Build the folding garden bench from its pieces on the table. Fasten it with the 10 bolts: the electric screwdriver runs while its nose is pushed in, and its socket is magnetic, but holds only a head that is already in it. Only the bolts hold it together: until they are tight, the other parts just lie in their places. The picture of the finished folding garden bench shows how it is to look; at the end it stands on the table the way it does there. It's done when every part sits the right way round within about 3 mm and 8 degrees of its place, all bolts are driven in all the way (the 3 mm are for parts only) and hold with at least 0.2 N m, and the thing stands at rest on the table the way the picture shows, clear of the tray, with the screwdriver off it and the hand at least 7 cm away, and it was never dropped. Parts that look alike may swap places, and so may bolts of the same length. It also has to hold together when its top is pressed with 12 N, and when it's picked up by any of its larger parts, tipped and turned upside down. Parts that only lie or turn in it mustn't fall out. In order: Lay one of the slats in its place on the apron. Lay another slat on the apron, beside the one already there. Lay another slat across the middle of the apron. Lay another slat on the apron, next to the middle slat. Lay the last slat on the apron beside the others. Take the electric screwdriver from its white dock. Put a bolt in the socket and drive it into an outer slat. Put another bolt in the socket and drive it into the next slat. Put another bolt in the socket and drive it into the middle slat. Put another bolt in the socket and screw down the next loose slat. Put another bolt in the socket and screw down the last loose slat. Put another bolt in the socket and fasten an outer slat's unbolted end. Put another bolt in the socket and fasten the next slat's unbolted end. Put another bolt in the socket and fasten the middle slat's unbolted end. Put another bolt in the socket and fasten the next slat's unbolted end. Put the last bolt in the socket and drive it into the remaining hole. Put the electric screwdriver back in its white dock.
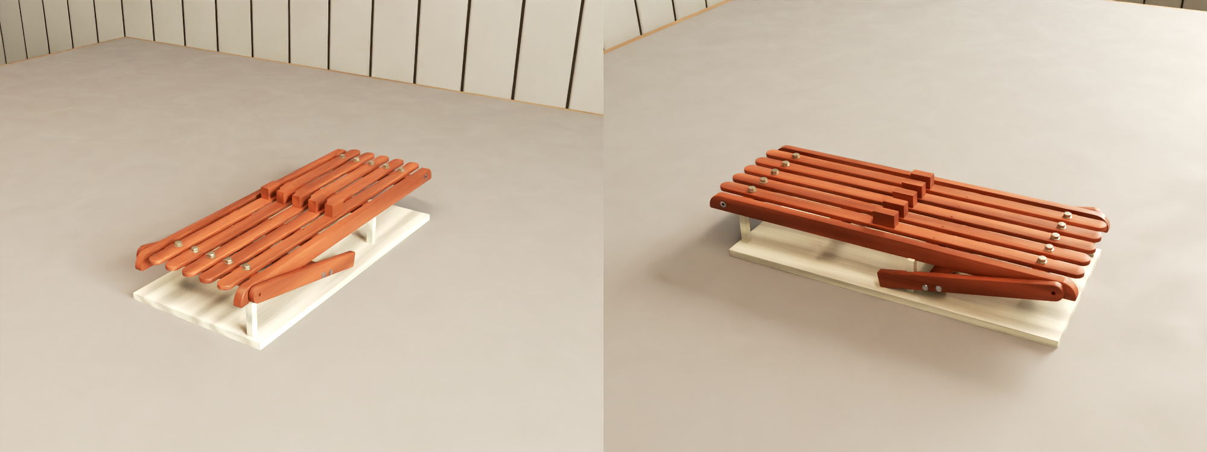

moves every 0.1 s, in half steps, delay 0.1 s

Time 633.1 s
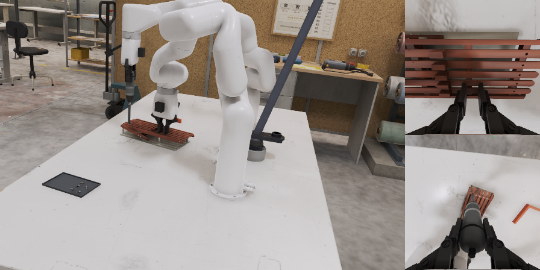C520 R435586633501600498511501599035e537519665 L475633615500600501590501457020e510514534

R500510500
hold
R500510500
hold
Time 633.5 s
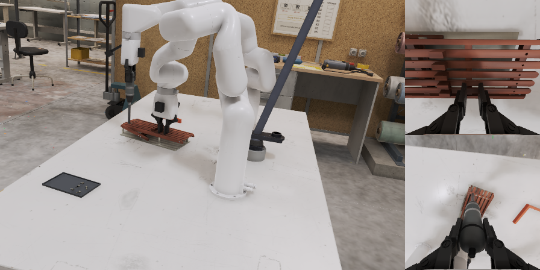C520 R435586633501600498511501599035e537519665 L475633615500600501590501457020e510514534

R500510500
hold
R500510500
hold
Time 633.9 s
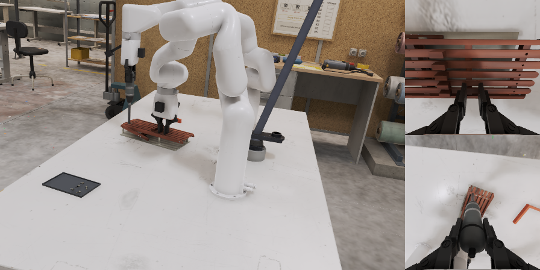C520 R435586633501600498511502599035e537519665 L475633615500600501590501457020e510514534

R502510500
hold
R500510500
hold
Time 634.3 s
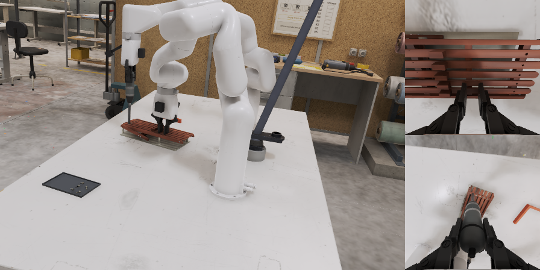C520 R435586633501600498511501599035e537519665 L475633615500600501590501457020e510514534

hold
hold
R500510500
hold
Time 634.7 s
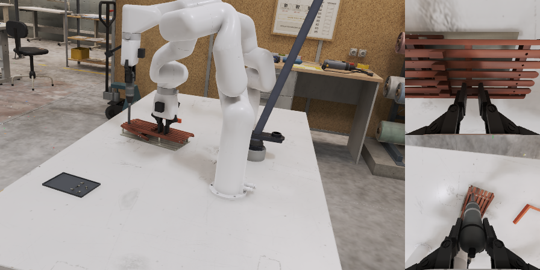C520 R435587633501600498511502599035e537519665 L475633615500600501590501457020e510514534

hold
R500510500
hold
hold
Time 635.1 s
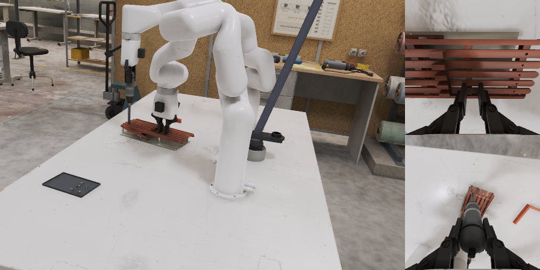C520 R435587633501600498511502599035e537519665 L475633615500600501590501457020e510514534

R500510500
hold
R500510500
hold
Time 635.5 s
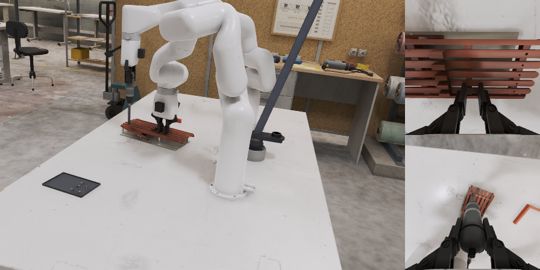C520 R435587633501600498511502599035e537519665 L475633615500600501590501457020e510514534

R500510500
hold
hold
hold
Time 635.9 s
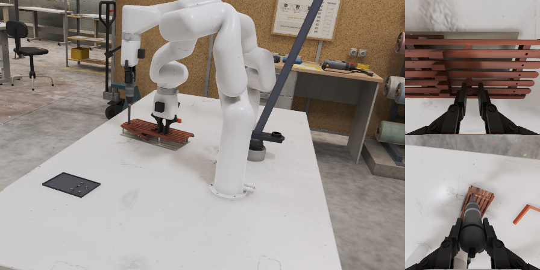C520 R435587633501600498511501599035e537519665 L475633615500600501590501457020e510514534

R500506500
R500498500
R500494500
R500496500
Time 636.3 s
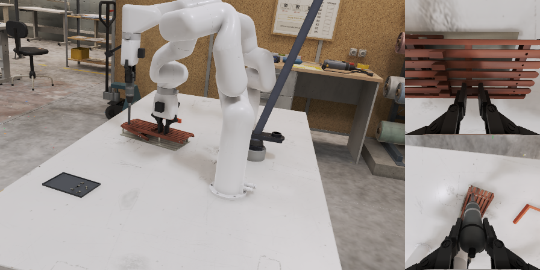C520 R435586633501600498511501599035e537519665 L475633615500600501590501457020e510514534

hold
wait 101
R500494500
R500488500
L503510494
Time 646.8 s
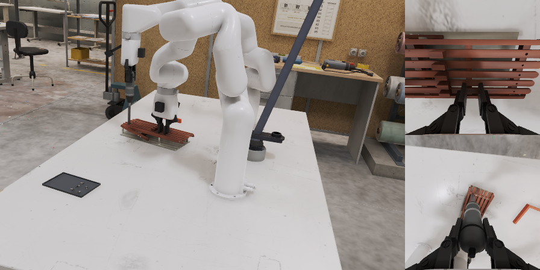C520 R435586633501600498511502599035e537519665 L475633615500600501590501457020e510514534

L503504494
R500496500 L501494494
L499480494498494500500
L492466499500486500500
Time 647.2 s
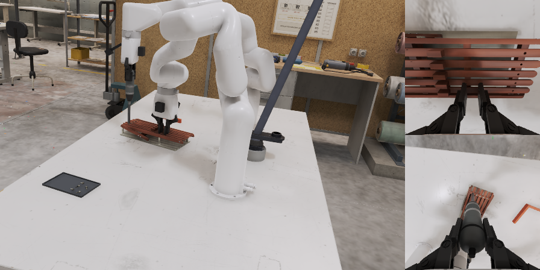C520 R435585633501600498511502599035e537519665 L475633614500600500591500458020e512513534

L490462497500480500500
L480468489498470500500
L480472489498466500490
L473478481498462500500
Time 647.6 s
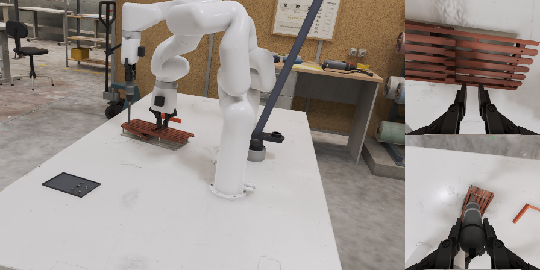C520 R435585633501600498511502599035e537519665 L473625613500600499597500474020e519511533

L475484479498462500500
L477488477498460500500
L475488477498462500500
L476492475498462498500
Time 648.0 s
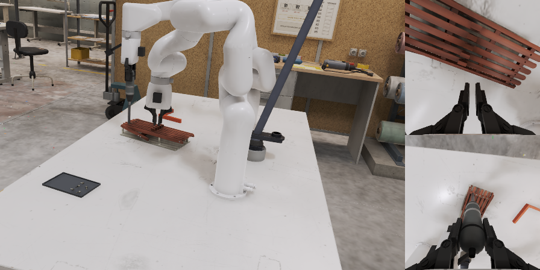C520 R435585633501600498511502599035e537519665 L467622608500600498600500506010e521510533

L474492473498462498500
L476494473498462500500
L476494473498462500500
L476498471498460498500
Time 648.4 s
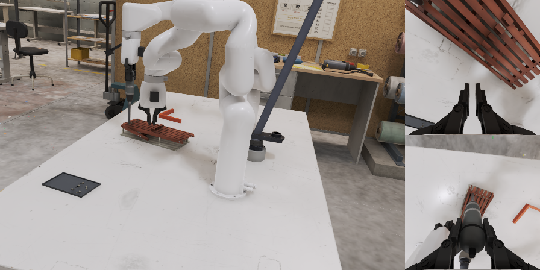C520 R435585633501600498511502599035e537519665 L462620603501600497595500530010e522509533

L476496471498462498500
L478496471498462498500
L480496472498462500500
L478498473498462500500
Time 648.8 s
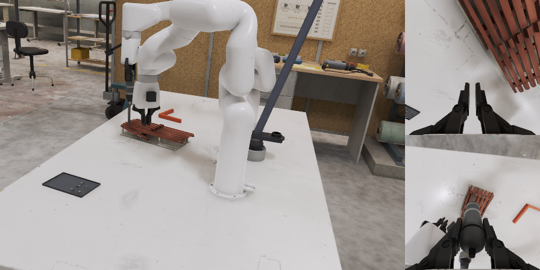C520 R435585633501600498511502599035e537519665 L458620597503600496583500556010e522509532

R500496500 L478498473498462498500
R500494500 L478498471498462498500
R500488500 L478498471500462498500
R500476500 L480498470500462498500
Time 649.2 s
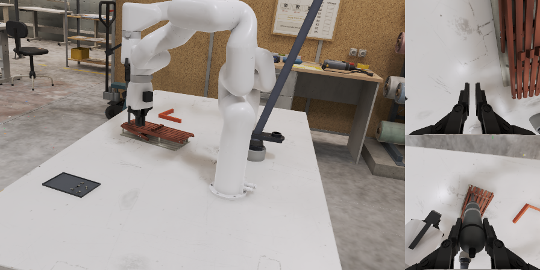C520 R435584632501600498511502599035e537519665 L453619591505600496564500577010e522509531

R504460497 L477498467498460498500
R509440491 L480500470498462498500
R516426482 L480500468500460498500
R524416468 L482500468500462498500
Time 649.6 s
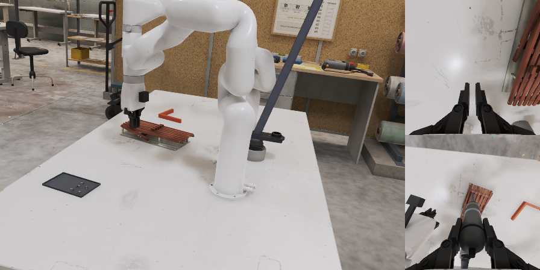C520 R437575631501600498511502599035e538519666 L448619584507600497539500592010e521510530

R535416459 L482500470500462498500
R542424450494500501500 L482502470500462498500
R545434447488500502500 L480502468500462498500
R549446445480500503500 L480502468500462498500
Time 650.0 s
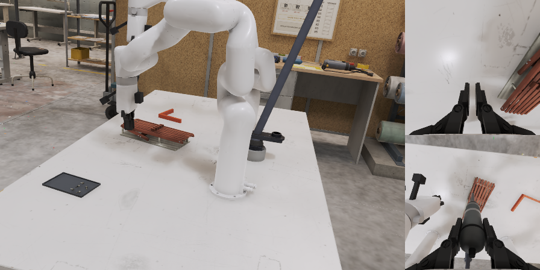C520 R444559623500600496511504599035e541517666 L445619578509600499512500599010e520510529

R550458441472500504500 L482502468500460498500
R547474445466500503500 L482502470500462498500
R546484439464500503500 L482502470500462500500
R546494437462500505500 L482502468500462498500
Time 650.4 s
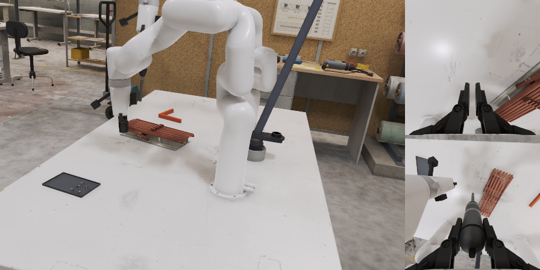C520 R454551611498597475511525596035e551511672 L440620571511599502484500599010e519510527

R546506437462500505500 L484502470500462498500
R541520442462500505500 L481502466500460498500
R534530441462500503500 L484504468502462498500
R526536450468500502500 L484504468502462500500
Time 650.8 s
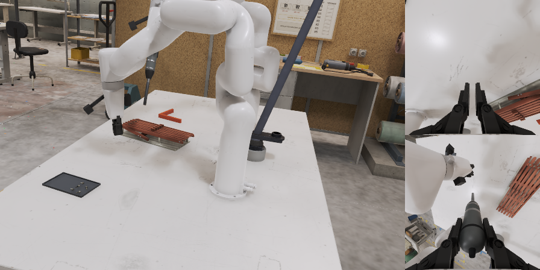C520 R463554597495587450509550586035e561508679 L437620564511599505456501590010e518510526

R517536459474500503500 L484504468502462500500
R508530473482500502500 L484504470502462498500
R504524481488500502500 L482504470500462498500
R499514492 L484504468500462500500
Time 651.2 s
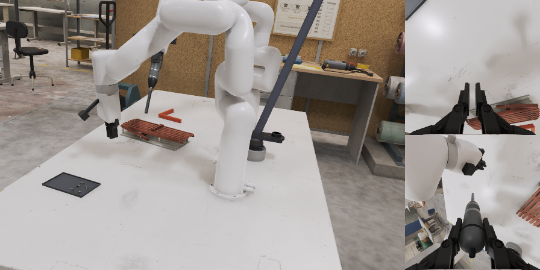C520 R466561589494577436508564576035e563508680 L433621557510599509430501572010e517510525

R499508496 L486504468502462500500
L487506465502460498500
R500498500 L484504468502462500500
L484506468502462500500
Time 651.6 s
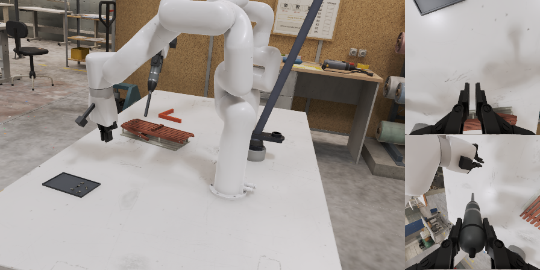C520 R466562588493576436508565576035e563508680 L430622551508599512415501552010e516511524

R500498500498500500500 L486506468502462500500
L486508470502462500500
L485506466502460500500
L488508467502462500500
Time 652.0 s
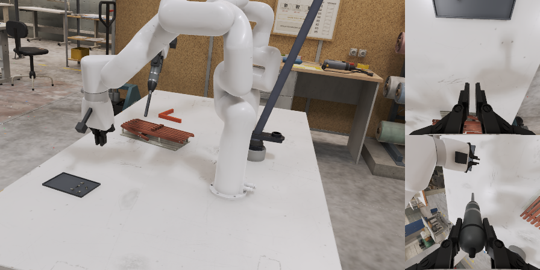C520 R466562588493576435508565576035e563508680 L427623544504599516403500526010e516511522

L486506468502462500500
L488508467502460500500e496502486
L488508467502462500500
L488508467502462500500
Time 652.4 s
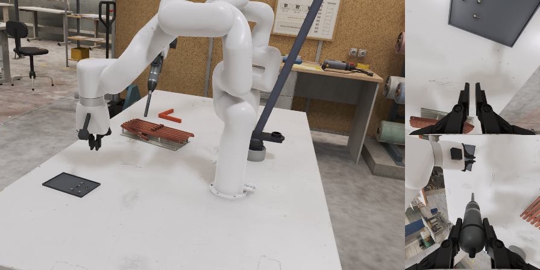C520 R466562588493576435508565576035e563508680 L424625536500598518400501494010e515511520

L485508466500462502500
L487510463500460502500
L490512469502462500500
L491512467502462500500
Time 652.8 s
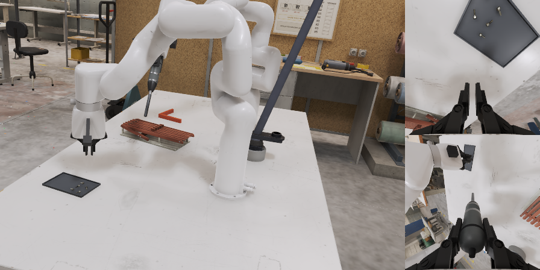C520 R466562588493576435508565576035e563508680 L421627530494598518405500470010e514512519

L491512467502462502500
L491512467502462502500
L494514469500462502500
L493516467500462502500
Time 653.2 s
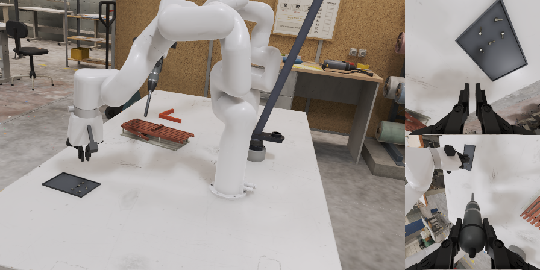C520 R466562588493576435508565576035e563508680 L419630522488598517419500441010e513512518

L496518470500462502500
L498522470500462502500
L498524474502462502500
L499524480502468502500
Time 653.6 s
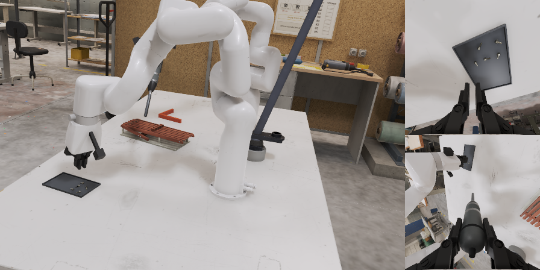C520 R466562588493576435508565576035e563508680 L419634516484598514436500423010e511513517

L500526484500472502500
L501528492500482500500
L501524494498490500500
L500514498498496502500
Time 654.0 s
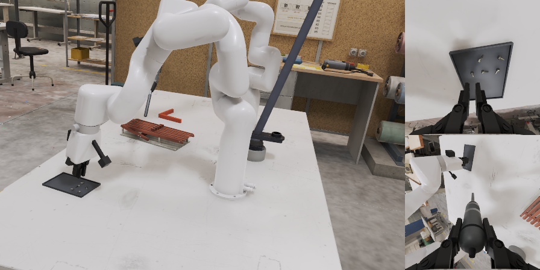C520 R466562588493576435508565576035e563508680 L419640513481598511451500413010e508514516

L502510500
hold
hold
hold
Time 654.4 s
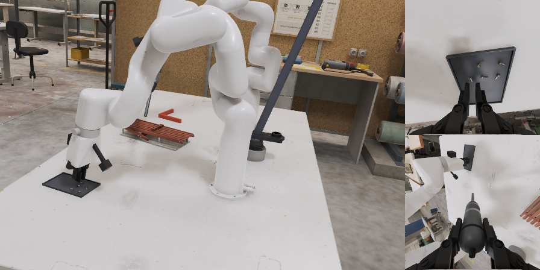C520 R466562588493576435508565576035e563508680 L419641513480597511451500413010e507515516

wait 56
L500502502500496500500
L499504504500494500500
L501508504500494500500
L500508500
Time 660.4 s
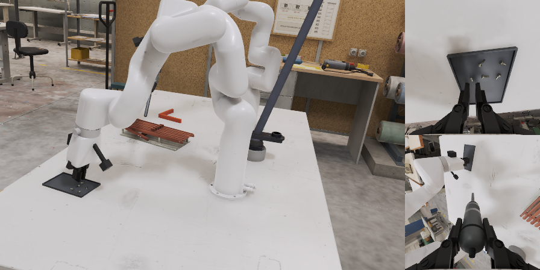C520 R466562588493576435508565576035e563508680 L419642514480597510454500411010e507515516

L500508502
L498506502
L498506500
L500506500
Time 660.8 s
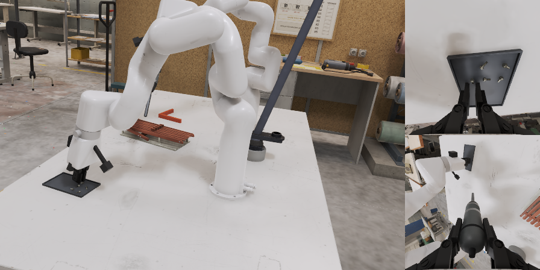C520 R466562588493576435508565576035e563508680 L419643514480597510455500411010e505516516

hold
L500502500
L500502500
hold
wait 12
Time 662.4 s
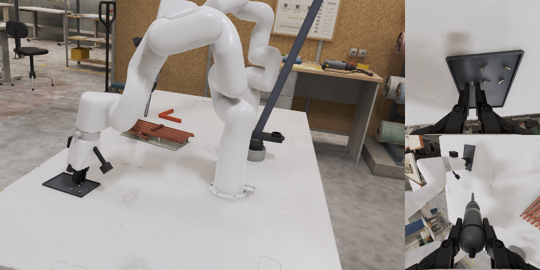C520 R466562588493576435508565576035e563508680 L419644514480597510455500411010e505516516

L500502500500500500495
L500502500500500500495
L500502500500500500495
L500502500500500500493
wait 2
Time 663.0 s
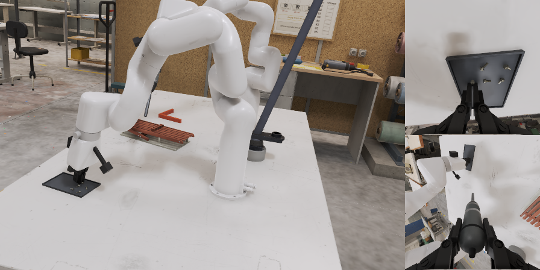C520 R466562588493576435508565576035e563508680 L419644514480597510455500411002e505516516

hold
hold
hold
L502500500
L502498500
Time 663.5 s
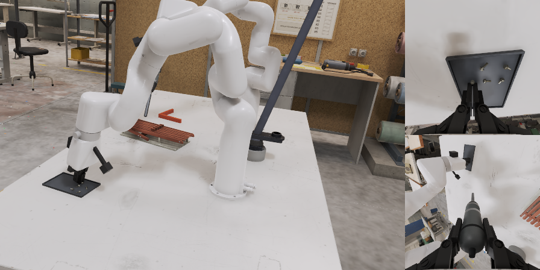C520 R466562588493576435508565576035e563508680 L419644514480597510455500411002e505516516

L500496500
L498492500
L498486500
L500484500
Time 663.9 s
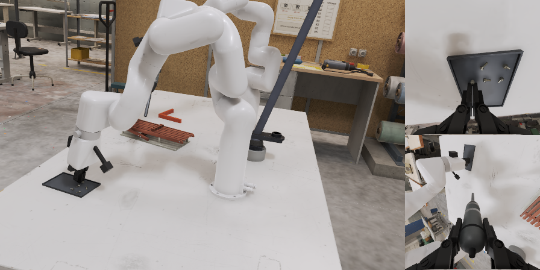C520 R466562588493576435508565576035e563508680 L419642514480597510455500411002e506515516

L500488500
L500494500
hold
hold
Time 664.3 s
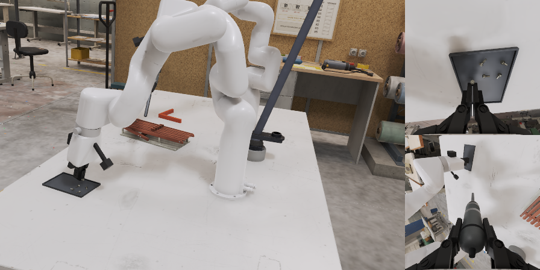C520 R466562588493576435508565576035e563508680 L419641514480597510455500411002e507515517

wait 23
L500498500
L500496500500502500500
L500490500500504500500
L500486500500510498500
L500482502498516498500
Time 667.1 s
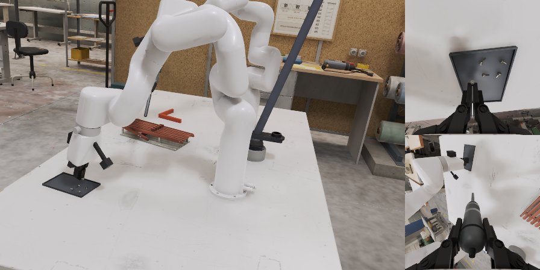C520 R466562588493576435508565576035e563508680 L419639514481598511452500413002e509514517

L504480501496526499500
L504480501494532499500
L506484501492536497500
L509486505494536497500
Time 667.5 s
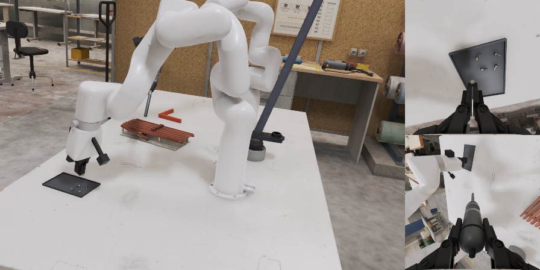C520 R466562588493576435508565576035e563508680 L420635514484598510436498423002e511513517

L507486505494538499500
L507486505492538499500
L511490507492538499500
L509490509492538501500
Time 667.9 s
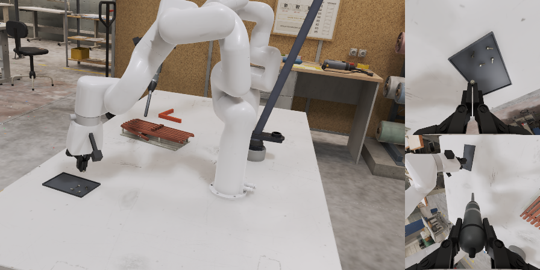C520 R466562588493576435508565576035e563508680 L421633515487599509418494444002e514512518

L511490507494536501500
L511490509494536501500
L511490505492538501500
L511492507492538501500
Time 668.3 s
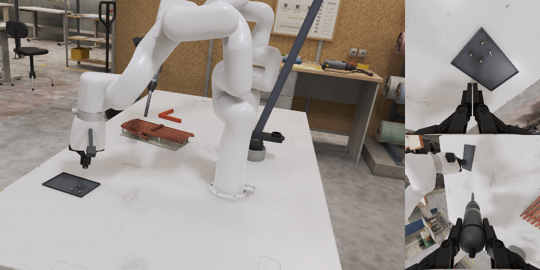C520 R466562588493576435508565576035e563508680 L424631517488599507405491469002e516511519

L511492509492538503500
L513492508494538503500
L511492509495538505500
L511492507495536505500
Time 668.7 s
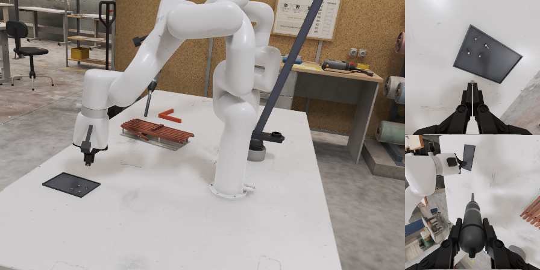C520 R466562588493576435508565576035e563508680 L426629518488599505401488500002e520510521

L514494510495538505500
L511492509495536505500
L513494508495538505500
L509492509495538507500
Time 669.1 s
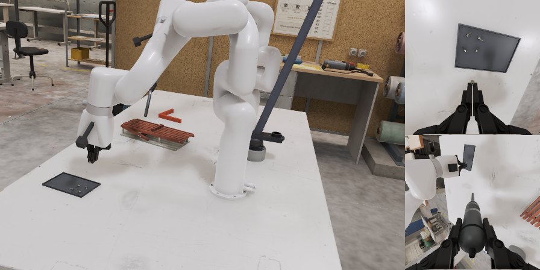C520 R466562588493576435508565576035e563508680 L429627520485599505405485528002e524509522

L513494508497536506500
L511494509497536506500
L511494509497536506500
L512494511497538506500
